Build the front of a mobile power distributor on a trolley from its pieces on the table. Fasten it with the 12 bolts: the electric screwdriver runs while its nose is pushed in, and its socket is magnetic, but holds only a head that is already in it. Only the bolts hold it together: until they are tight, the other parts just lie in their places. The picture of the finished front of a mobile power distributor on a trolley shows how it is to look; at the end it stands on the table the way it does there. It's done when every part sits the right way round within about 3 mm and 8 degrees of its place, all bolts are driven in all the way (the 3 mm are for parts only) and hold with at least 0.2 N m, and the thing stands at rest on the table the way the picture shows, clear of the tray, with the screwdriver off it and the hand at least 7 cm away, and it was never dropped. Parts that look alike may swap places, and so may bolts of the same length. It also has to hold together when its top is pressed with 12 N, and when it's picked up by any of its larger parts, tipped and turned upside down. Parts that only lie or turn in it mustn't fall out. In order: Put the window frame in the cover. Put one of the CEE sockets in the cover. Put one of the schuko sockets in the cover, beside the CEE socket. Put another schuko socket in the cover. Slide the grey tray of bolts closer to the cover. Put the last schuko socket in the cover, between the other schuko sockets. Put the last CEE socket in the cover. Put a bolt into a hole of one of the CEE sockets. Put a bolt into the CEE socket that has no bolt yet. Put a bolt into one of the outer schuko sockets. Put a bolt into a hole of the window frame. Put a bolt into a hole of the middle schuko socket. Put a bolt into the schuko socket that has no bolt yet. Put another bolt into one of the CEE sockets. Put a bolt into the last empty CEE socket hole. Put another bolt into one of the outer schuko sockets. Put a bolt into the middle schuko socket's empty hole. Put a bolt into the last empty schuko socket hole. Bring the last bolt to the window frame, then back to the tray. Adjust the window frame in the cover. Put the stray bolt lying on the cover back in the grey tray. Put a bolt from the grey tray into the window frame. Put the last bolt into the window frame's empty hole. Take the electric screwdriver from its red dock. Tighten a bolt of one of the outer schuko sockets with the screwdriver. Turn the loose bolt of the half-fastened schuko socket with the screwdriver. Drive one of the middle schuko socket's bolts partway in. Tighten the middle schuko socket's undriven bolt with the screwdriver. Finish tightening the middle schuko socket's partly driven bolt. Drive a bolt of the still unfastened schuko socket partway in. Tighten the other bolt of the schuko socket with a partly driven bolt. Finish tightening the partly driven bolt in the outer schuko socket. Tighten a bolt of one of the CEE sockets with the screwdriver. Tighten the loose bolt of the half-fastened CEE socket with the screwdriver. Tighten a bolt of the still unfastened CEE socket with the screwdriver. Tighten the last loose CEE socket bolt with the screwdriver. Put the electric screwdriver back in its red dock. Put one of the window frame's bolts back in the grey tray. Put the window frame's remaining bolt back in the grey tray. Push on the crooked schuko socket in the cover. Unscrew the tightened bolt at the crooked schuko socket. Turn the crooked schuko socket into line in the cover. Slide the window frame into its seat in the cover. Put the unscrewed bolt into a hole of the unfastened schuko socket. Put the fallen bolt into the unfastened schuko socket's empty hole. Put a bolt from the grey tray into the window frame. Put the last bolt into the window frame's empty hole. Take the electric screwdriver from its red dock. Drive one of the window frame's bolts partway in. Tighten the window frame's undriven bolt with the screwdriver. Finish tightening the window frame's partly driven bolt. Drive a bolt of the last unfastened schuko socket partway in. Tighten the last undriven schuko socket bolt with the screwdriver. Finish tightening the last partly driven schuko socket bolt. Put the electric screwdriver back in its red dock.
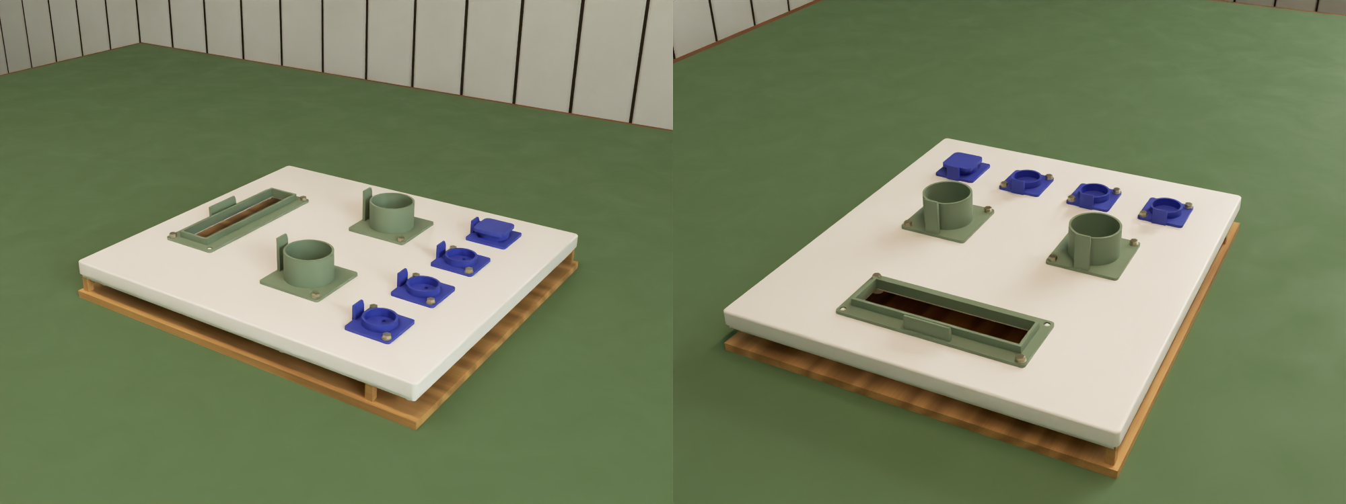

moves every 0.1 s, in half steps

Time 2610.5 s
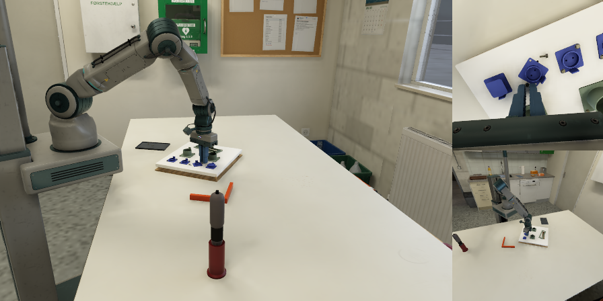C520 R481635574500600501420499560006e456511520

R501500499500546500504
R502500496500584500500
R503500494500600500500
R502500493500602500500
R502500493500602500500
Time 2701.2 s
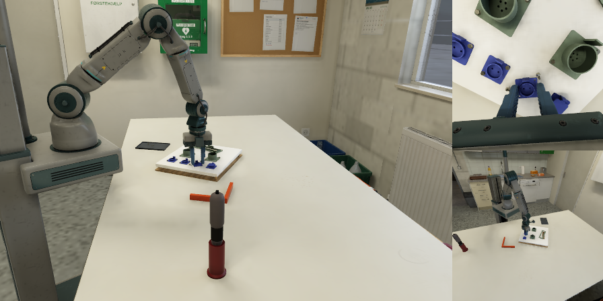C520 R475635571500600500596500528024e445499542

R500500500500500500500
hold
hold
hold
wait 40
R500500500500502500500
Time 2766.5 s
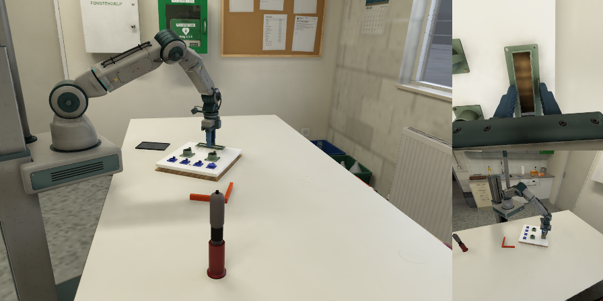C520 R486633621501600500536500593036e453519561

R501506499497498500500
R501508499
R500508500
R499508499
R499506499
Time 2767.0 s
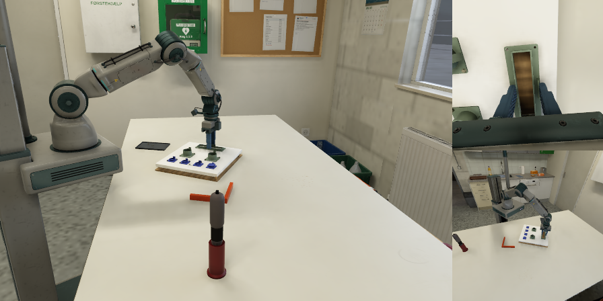C520 R486634621501600498535501594036e453521561

R500504500
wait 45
R499502499
hold
hold
R500502500
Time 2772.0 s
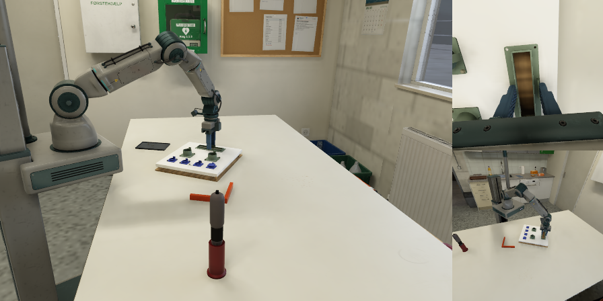C520 R486635621501600499535501594036e453521562

hold
hold
hold
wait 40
R500502500500500500515
R500502500500500500513
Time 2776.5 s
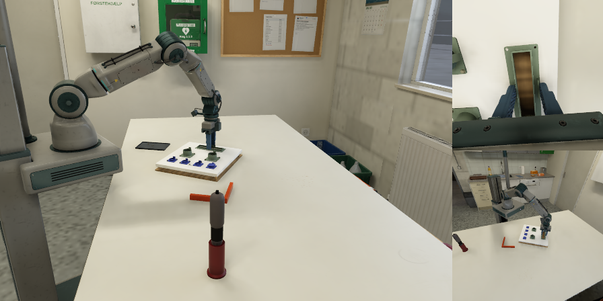C520 R486635621501600498535501594051e453521562

R500500500
hold
hold
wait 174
R500498500
R500496500
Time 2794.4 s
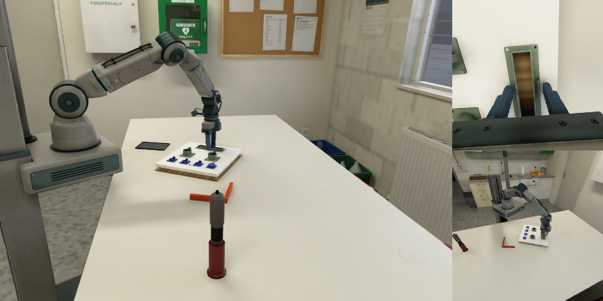C520 R486635621501600498535501594049e453521562

R500488497500502500500
R499480493500504500500
R496474481500514500500
R494472464500524500462
R490472439500540500500
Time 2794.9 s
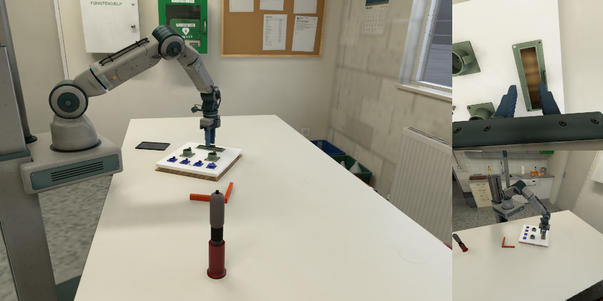C520 R485629616501600498547501588019e452516559

R485476416500554500500
R480482402501564501500
R479488394501568501500
R480492396500566500500
R481494403500562500500
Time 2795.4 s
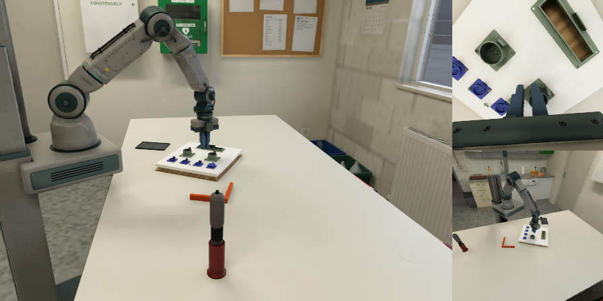C520 R481626593500600499585500553011e445501548

R485500422500552500500
R490508442500540500500
R491514467500524500500
R495514486500512500500
R497510497
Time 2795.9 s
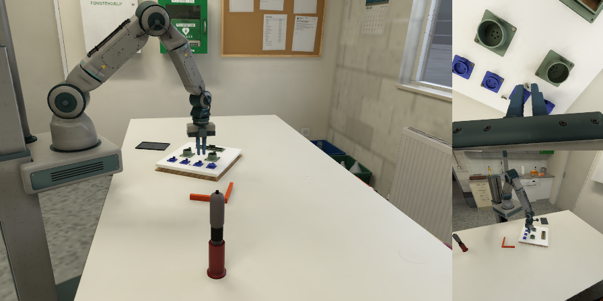C520 R478628580501600500597499524011e443496544

hold
hold
hold
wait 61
R499504499
R499512499
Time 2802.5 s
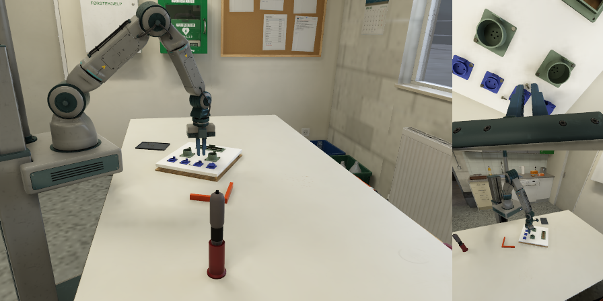C520 R478629579500600499597500524011e443497544

R500520500
R500524503
R499522501
R499518501
R500512500
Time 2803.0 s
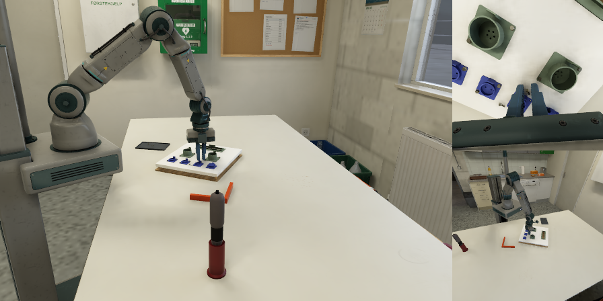C520 R478634580500600499597500524011e445500546

R500510500
R500508500
R500506500
R500504500
hold
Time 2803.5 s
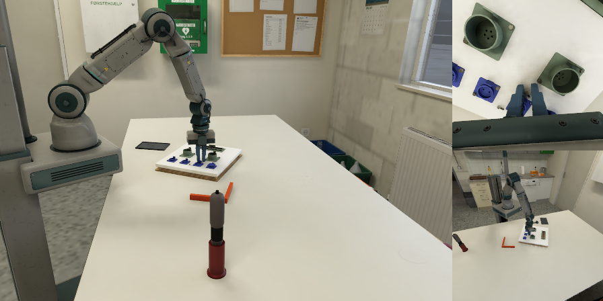C520 R478636580500600499597500524011e446502547

hold
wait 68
R500500500499502501497
R500500500499502501507
R500500500500500500497
R500500500501498499497
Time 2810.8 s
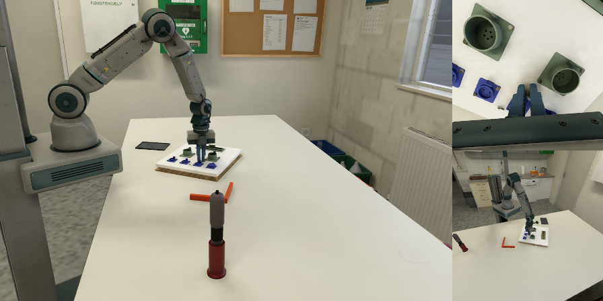C520 R478636580500600499597500524006e446502547

hold
R500500500500500500500
hold
R500500500500500500507
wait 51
R500496500
R499492501
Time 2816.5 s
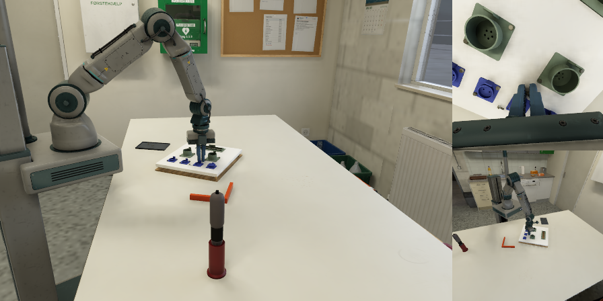C520 R478636580500600499597500524006e446501547

R499488501
R500488500500496500500
R500488500500486500500
R497488500500474500500
R494490503500460500500
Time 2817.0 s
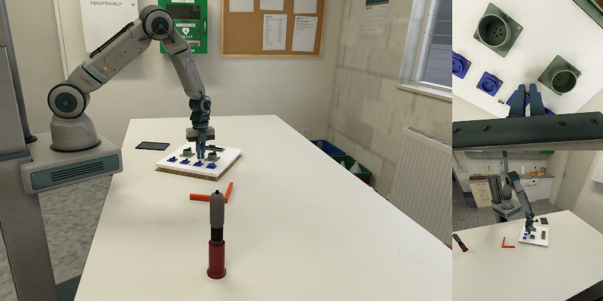C520 R478633580501600499594500533006e445500545

R494494503500448500500
R496498504500440500500
R494498503500436500500
R493498504500434500500
R493498504500434500500
